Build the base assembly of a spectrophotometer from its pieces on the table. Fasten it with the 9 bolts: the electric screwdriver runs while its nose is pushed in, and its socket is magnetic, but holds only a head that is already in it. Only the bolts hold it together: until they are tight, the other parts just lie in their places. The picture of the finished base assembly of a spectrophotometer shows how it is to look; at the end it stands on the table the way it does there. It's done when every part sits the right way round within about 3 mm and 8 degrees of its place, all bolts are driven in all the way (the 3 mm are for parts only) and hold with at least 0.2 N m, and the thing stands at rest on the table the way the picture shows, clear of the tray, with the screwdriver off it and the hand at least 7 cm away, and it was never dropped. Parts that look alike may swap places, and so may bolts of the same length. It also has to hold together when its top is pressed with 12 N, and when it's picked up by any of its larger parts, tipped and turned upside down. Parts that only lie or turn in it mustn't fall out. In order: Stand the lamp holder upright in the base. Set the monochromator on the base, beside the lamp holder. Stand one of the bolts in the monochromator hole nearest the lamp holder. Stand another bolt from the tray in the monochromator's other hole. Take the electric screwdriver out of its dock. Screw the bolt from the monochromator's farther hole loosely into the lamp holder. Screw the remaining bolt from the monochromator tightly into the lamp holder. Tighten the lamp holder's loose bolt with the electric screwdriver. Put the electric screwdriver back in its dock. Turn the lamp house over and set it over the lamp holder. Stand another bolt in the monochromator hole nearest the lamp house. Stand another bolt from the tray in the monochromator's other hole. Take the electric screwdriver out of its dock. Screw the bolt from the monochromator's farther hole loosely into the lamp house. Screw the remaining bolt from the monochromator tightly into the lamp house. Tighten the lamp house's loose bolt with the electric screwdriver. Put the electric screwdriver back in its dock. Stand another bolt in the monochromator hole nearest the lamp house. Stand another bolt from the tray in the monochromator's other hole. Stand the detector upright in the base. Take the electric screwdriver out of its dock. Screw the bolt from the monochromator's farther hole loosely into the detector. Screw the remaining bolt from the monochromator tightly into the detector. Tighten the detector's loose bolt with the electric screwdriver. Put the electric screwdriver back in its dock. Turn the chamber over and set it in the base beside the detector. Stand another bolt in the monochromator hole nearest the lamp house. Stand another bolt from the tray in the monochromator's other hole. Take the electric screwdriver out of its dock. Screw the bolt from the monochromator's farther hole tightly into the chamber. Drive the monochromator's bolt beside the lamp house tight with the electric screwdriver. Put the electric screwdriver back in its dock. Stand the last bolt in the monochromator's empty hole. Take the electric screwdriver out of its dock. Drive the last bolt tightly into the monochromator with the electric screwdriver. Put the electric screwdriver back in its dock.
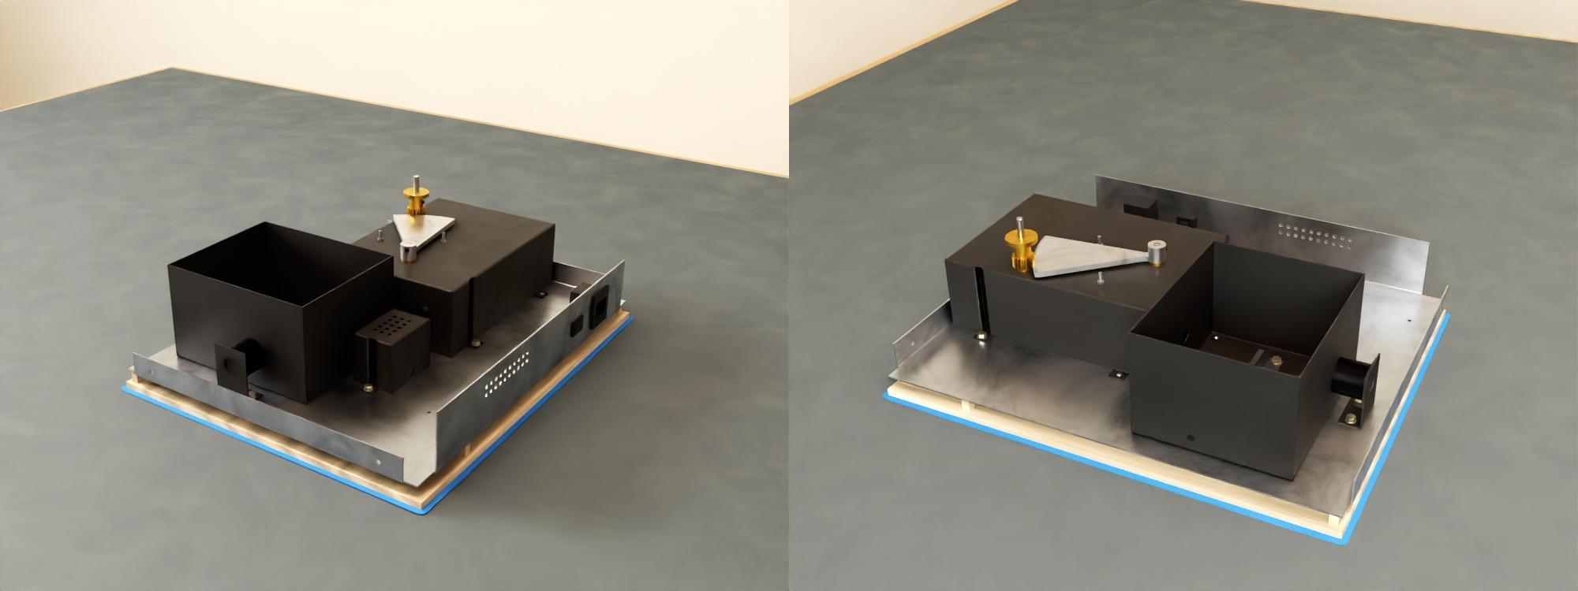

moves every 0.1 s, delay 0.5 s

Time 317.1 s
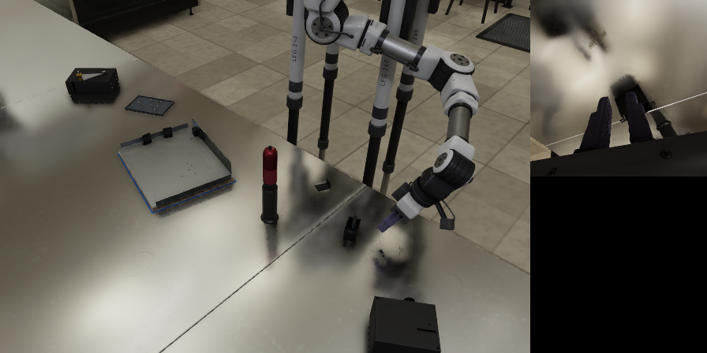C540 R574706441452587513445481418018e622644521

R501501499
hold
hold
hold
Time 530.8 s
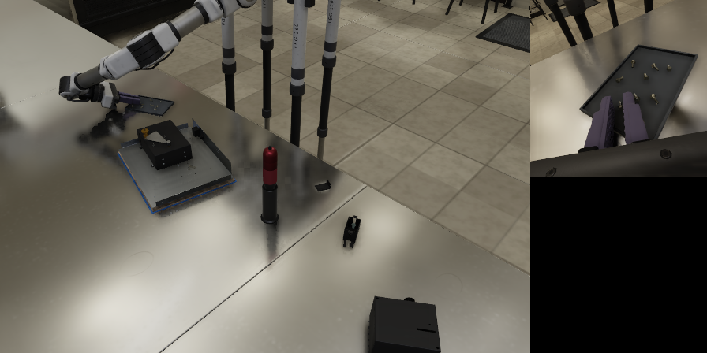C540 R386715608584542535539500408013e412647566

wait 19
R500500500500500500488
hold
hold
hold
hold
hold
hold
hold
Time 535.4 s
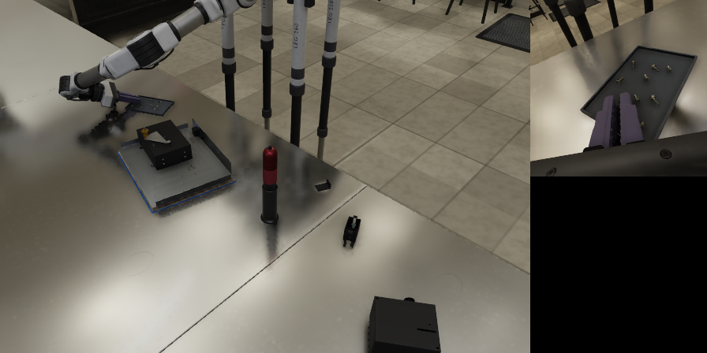C540 R386715608584542535539500408006e413647566

hold
hold
hold
hold
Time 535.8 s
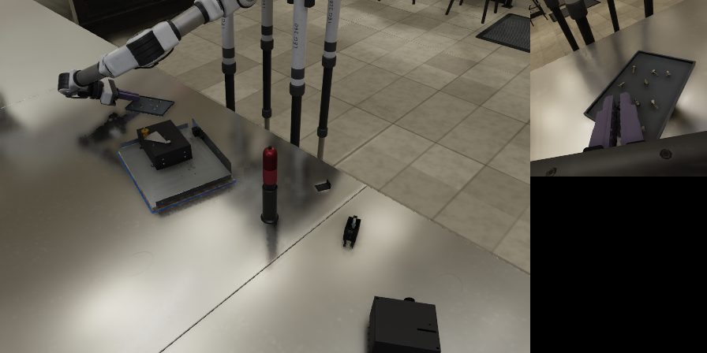C540 R386712608583542535539500408006e413645564

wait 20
R501499499500500501500
R504498495499500503500
R510496488497500506500
R518493479495499509500
R523491472494499512500
R524489468493499514500e538468461
R525488465493499514500
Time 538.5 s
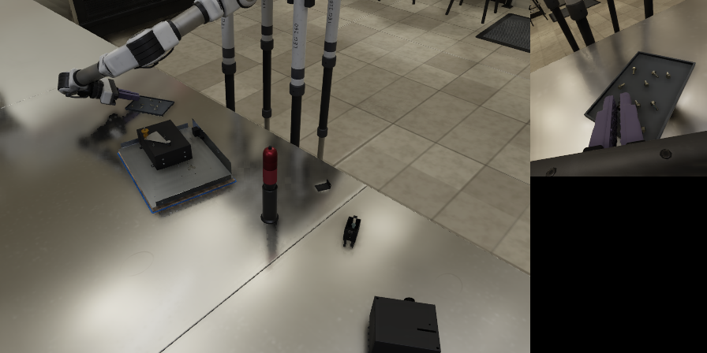C540 R386712608583543535539500408006e413645564

R525488464493499514500
R525488464493499515500
R525487464493499515500
R526487464493498514500e553467481
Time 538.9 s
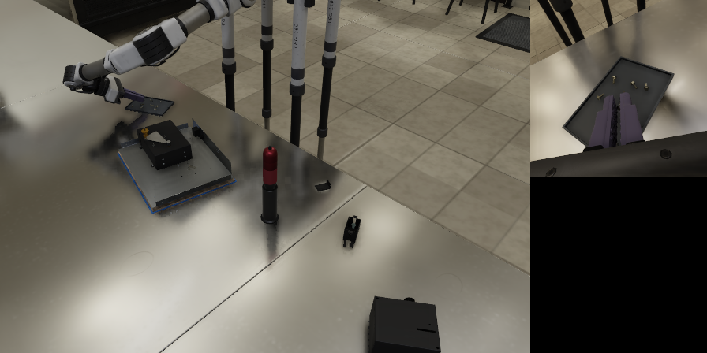C540 R393709600577556532539499408006e424637551

R526487464493498514500
R525486464493499514500
R524486465493499514500
R525487466494498514500
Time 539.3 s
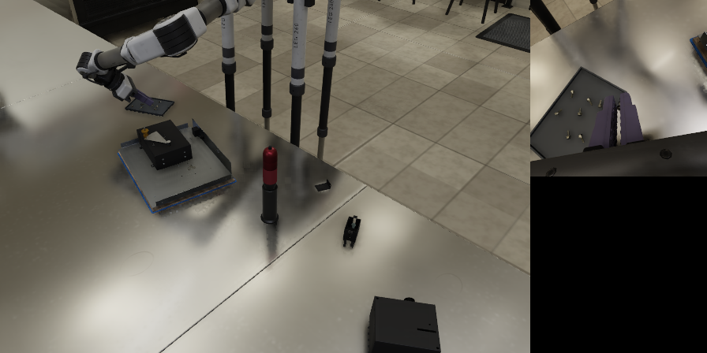C540 R404704585561575526541498409006e444623537

R525489466494498514500
R524492465494498514500
R524496464493498514500
R525499464493499514500
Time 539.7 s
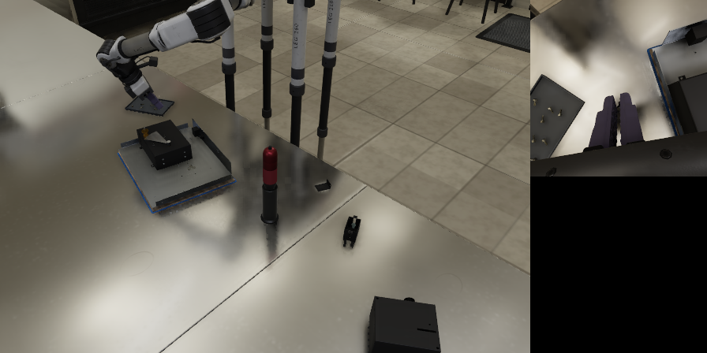C540 R416698569543589518544497410006e468609531

R525503465494499514500
R524509466494498514500
R523517468495498513500
R520523472495499511500
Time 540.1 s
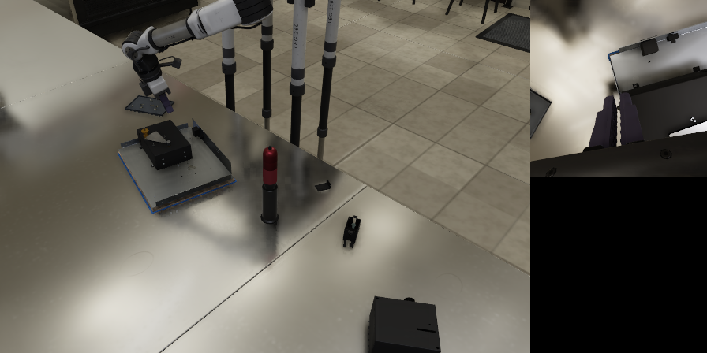C540 R427693554522597510547498412006e495601533

R515527478496499509500
R510526486497499506500
R505519494
R502511498499500501500
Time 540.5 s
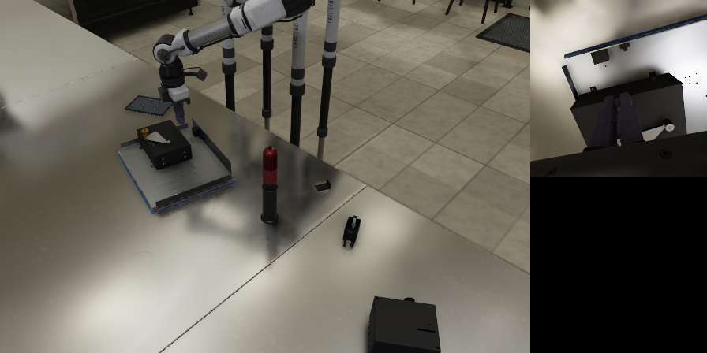C540 R438695539501600500549500413006e520600541

R500505499
hold
hold
hold
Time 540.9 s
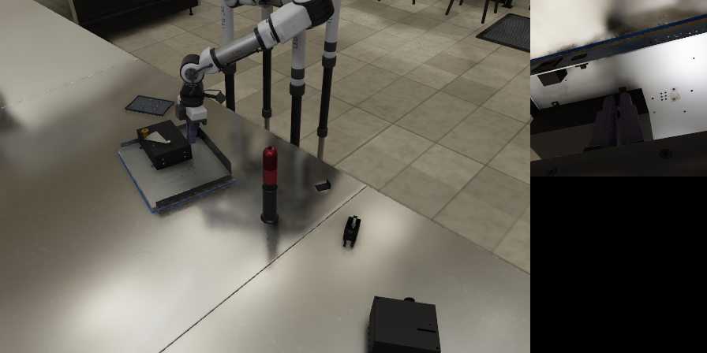C540 R445706529487599495551502414006e532609547

hold
hold
hold
hold
hold
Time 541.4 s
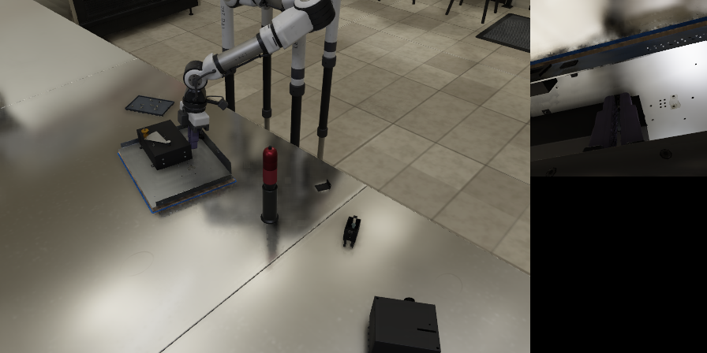C540 R445709529486599494551502414006e533610547

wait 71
R500502500500500501500
R499504500
R499507501499500501500
R499507501499500501500
R499506500499500501500
R499504499
R500502500500500501500
R500500500
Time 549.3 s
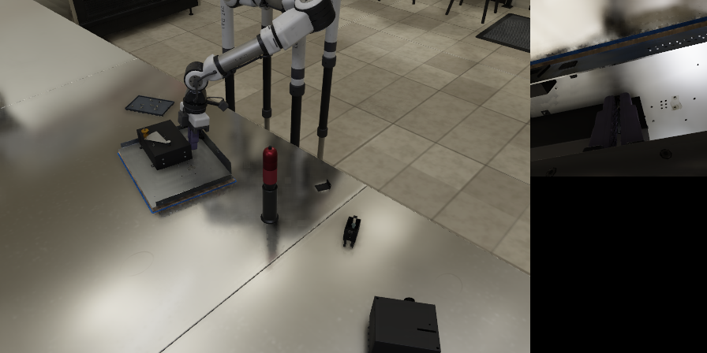C540 R445710528485599493551502414006e533611547

hold
hold
hold
hold
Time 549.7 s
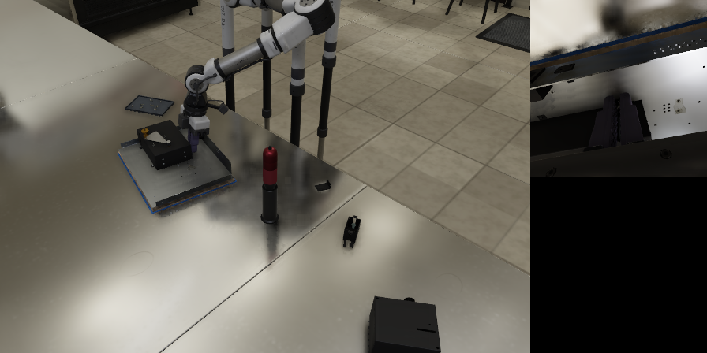C540 R444712528484598492551502414006e533613547

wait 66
R499500500
hold
hold
hold
hold
hold
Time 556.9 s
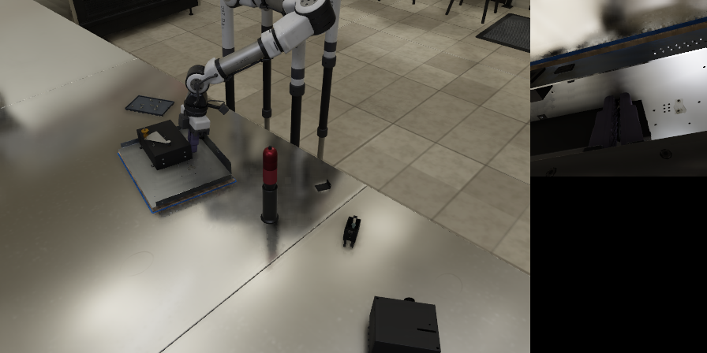C540 R444712529483598492551502414006e534613547

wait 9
R500501501
R500504501
R500505500
R500500500
hold
hold
hold
hold
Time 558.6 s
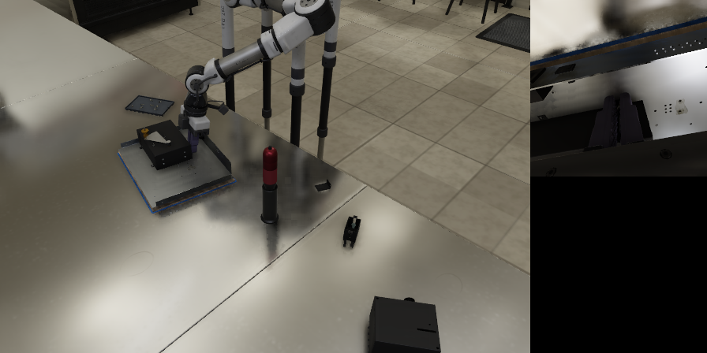C540 R444712529483598492551502414006e533614547

hold
hold
hold
hold
hold
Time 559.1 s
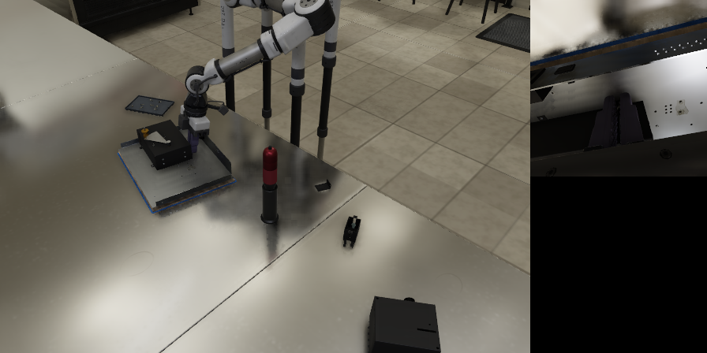C540 R444713529483598492551502414006e533614547

hold
hold
hold
hold
hold
hold
hold
R500502500
R500503500
R500500500
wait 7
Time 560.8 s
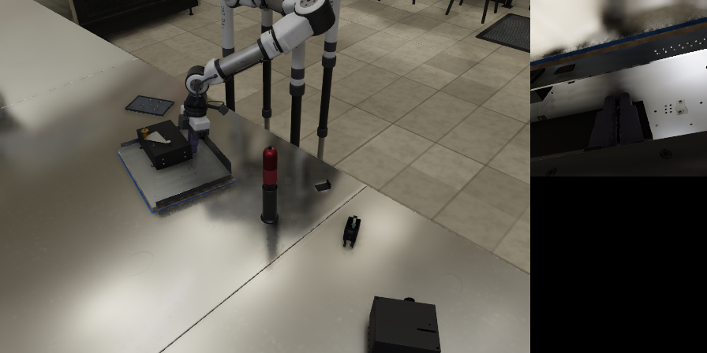C540 R444713529483598492551502414006e533614547

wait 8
R500499500
hold
R500499500
hold
hold
hold
hold
hold
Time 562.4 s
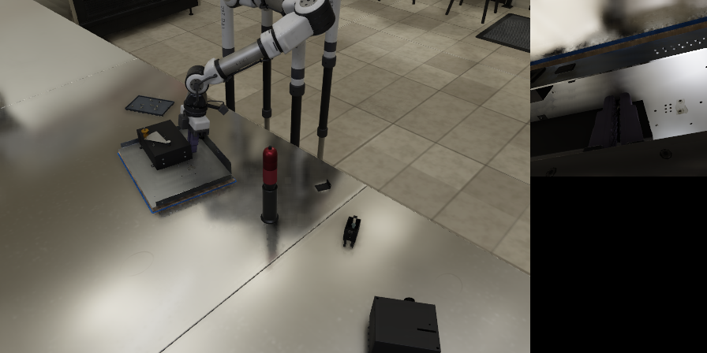C540 R444712529483598492551502414006e533613547

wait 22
R500500499
hold
R500500500
hold
hold
hold
hold
hold
hold
hold
hold
hold
hold
hold
hold
hold
R500502500
R500504500
R500505500
R500504500
hold
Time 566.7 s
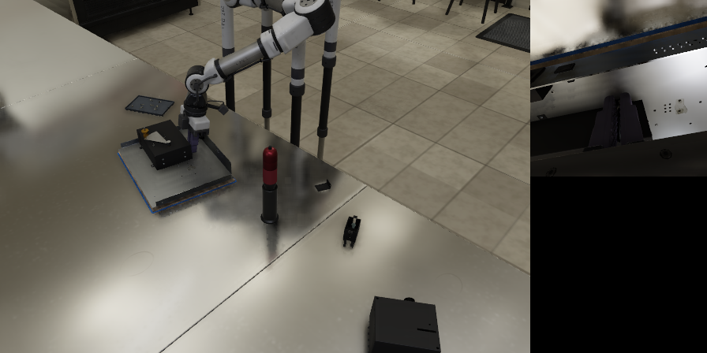C540 R444712529483598492551502414006e533613547

hold
hold
R500500500
hold
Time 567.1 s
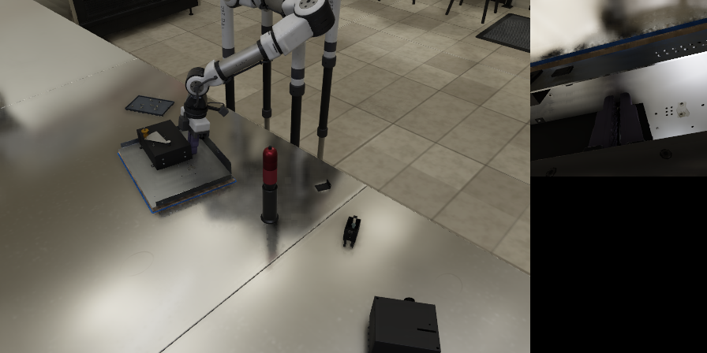C540 R444714529483598492551502414006e533614547

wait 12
R500500500500500500514
R500500500500500500506
hold
hold
hold
hold
hold
hold
hold
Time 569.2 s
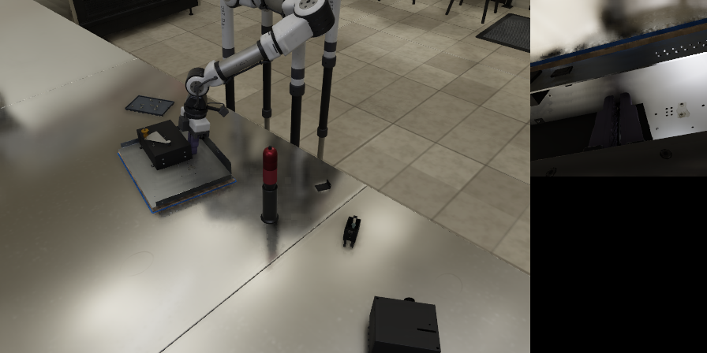C540 R444714529483598492551502414012e533614547

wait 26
R500499500
R500497500
R500495500
R500494499
R500495499
R501496500
hold
R500499500
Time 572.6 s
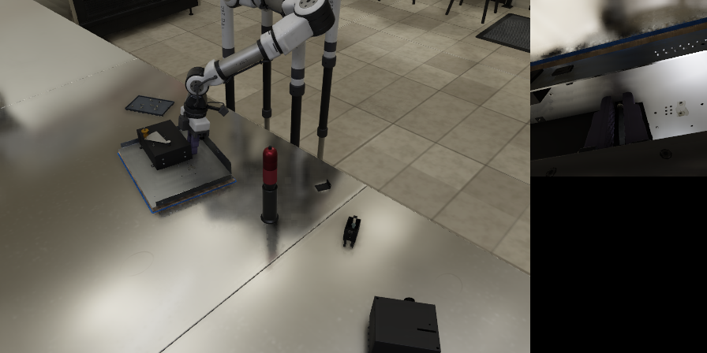C540 R444713529483598492551502414012e533614547

hold
hold
hold
hold
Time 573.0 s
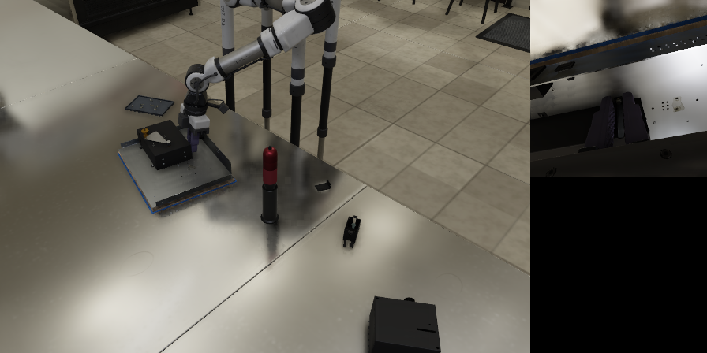C540 R444711528483598492551502414012e533612547

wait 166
R500499501
R501496501
R501491502500500499520
R499483506501500498500
R496477510501501496500
R491475518503502492500
R484476525504502488500
R479481530505502485500
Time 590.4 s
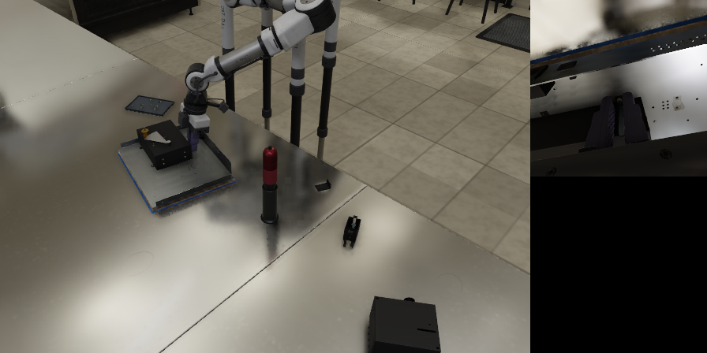C540 R445710529483598492551502414012e534612548

R476487535507502483500
R475492539507502482500
R474495540507503481500
R474499540508503481500
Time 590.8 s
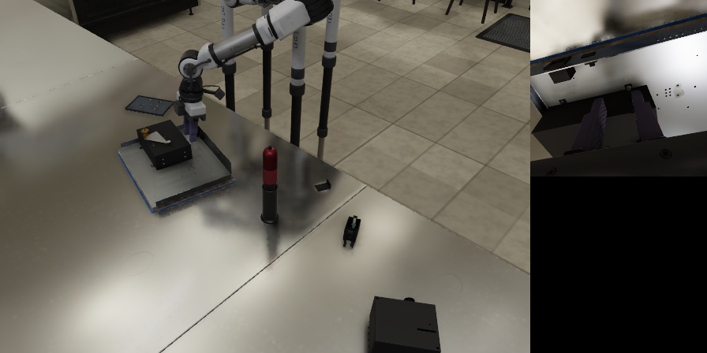C540 R443702532488599494550501413031e530604546

R474503540508502482500
R474507539508502482500
R473510538508503483500
R474514537508502483500
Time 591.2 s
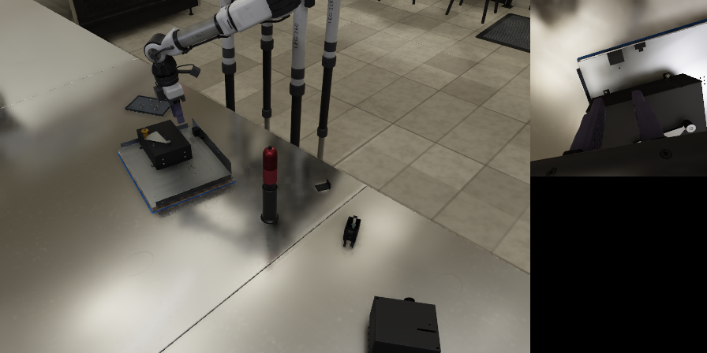C540 R434695546511599503547498412032e506599536

R476516536507502483500
R478516535507502483500
R477515535508502484500
R477516535509501484500
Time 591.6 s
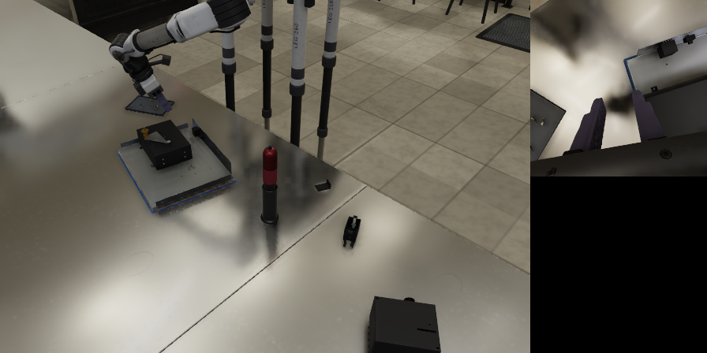C540 R421696566541590515542495409032e474605531

R477516534508501484500
R479515532507501484500
R482512528507501486500
R487509520505501491500
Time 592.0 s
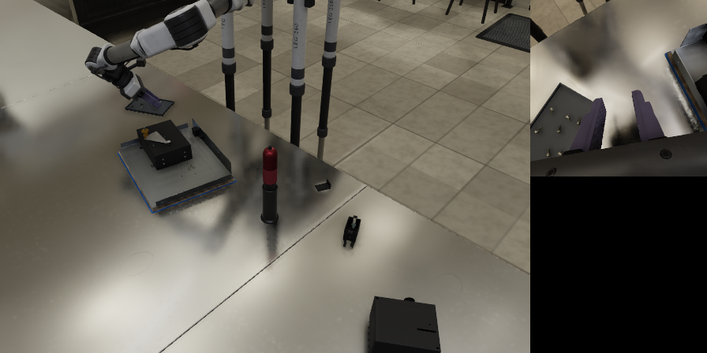C540 R410702581564574523538496407032e447619536

R492506512503501495500
R497502505501500498500
hold
hold
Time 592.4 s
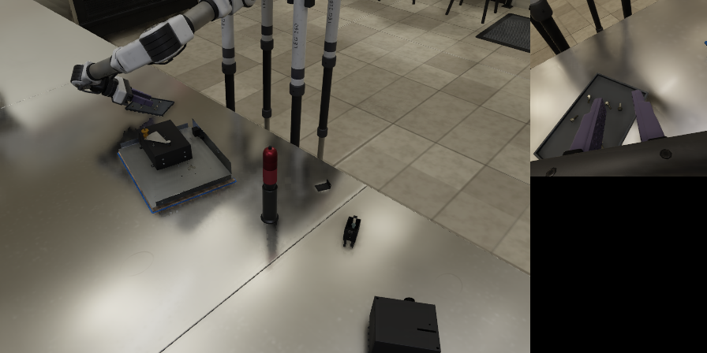C540 R401708594578555529535499406032e426635549

hold
hold
hold
hold
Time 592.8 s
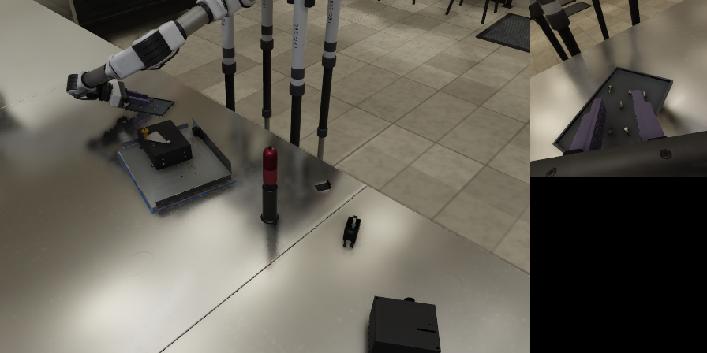C540 R396711602585542531534500406032e420642556

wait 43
R501501500
R503502501500500500480
R505504502
R506505502500499500500
R505506502
R504506502
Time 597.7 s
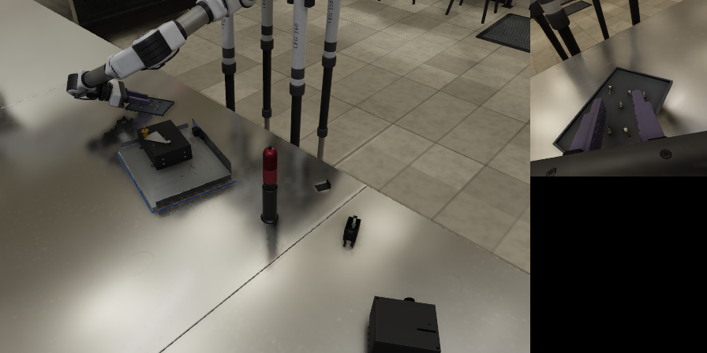C540 R396711602585543531534500406032e420642556

R503505501
R501503500
R500501500
hold
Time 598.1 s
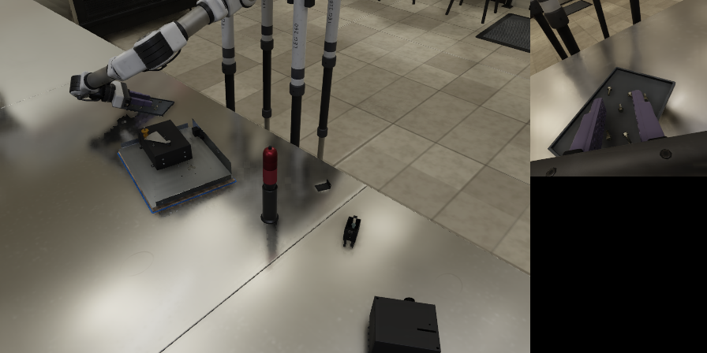C540 R398713603585543532535500406026e421643555

hold
R500500500
hold
hold
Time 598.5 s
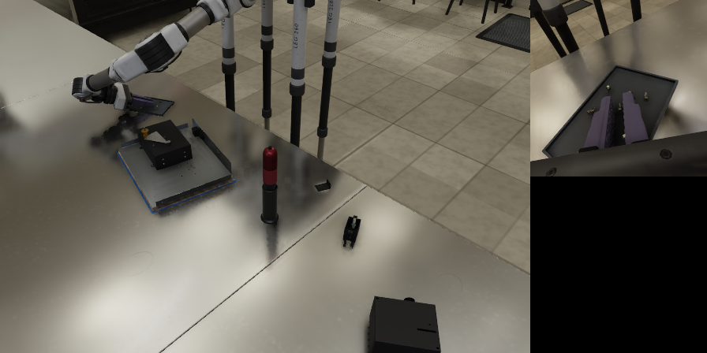C540 R399715603585543532535500406012e421644555

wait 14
R500501500
R500503500
R500504500
R500504500
R500500500
hold
hold
hold
hold
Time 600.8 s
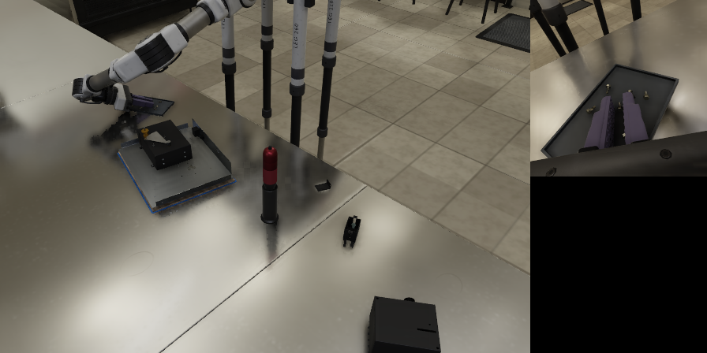C540 R399715603585542532535500406012e421645556

hold
hold
hold
hold
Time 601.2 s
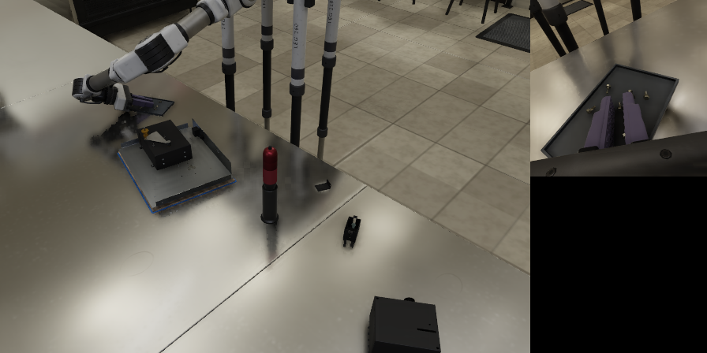C540 R399715603585543532535500406012e421645556

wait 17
R500499500
hold
hold
hold
hold
hold
hold
hold
hold
hold
hold
hold
hold
hold
hold
hold
hold
R499500499
hold
hold
hold
hold
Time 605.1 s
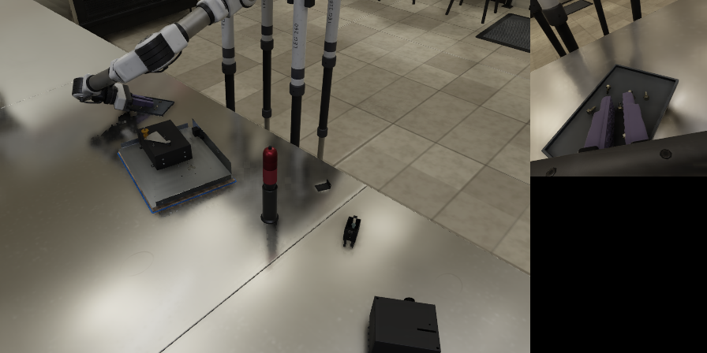C540 R399715603585543532535500406012e421644555

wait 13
R500501500
R500503500
R500503500
R500500500
hold
hold
hold
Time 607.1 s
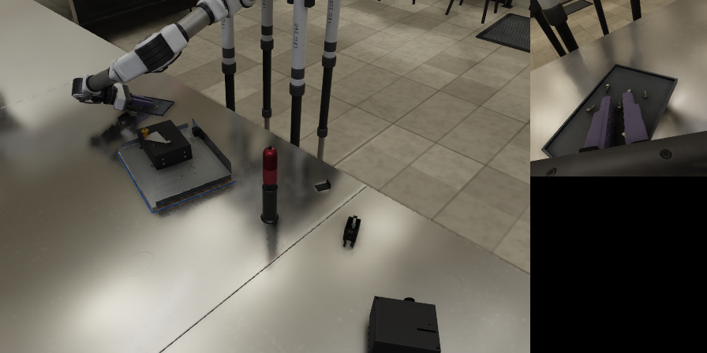C540 R398715603585543532535500406012e421645556

hold
hold
hold
hold
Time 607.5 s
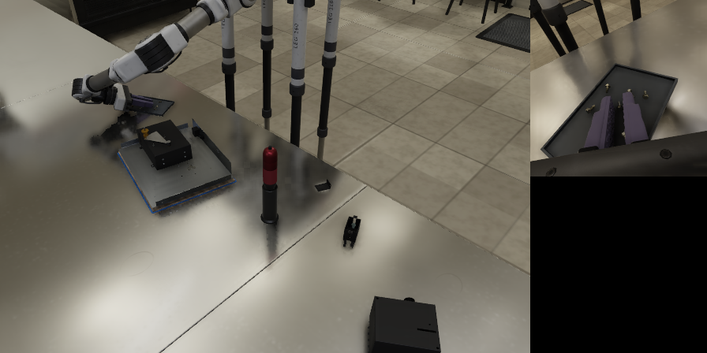C540 R398715603585543532535500406012e421645556

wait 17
R500500500500500500488
hold
hold
hold
hold
hold
hold
hold
hold
hold
hold
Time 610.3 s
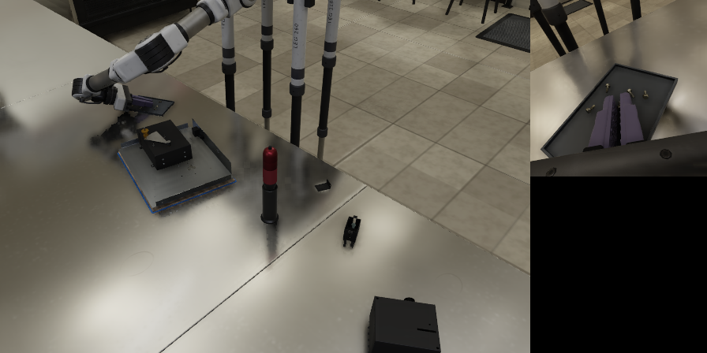C540 R398715603585543532535500406006e421645556

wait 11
R500498500
R500497500
R500495500
R500493500
R500494499
R500496499
R500497500
hold
hold
